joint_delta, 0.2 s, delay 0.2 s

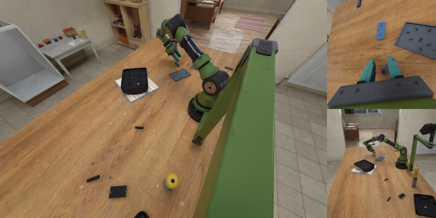R joints 19 59 -29 65 -40 94 -64, 330 -369 65, -59 -28 -76, -12 96 -26, 36. Camera 16 436 537, 29 -51 -81, -87 -49 0

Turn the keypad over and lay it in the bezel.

R544461521519595461585496
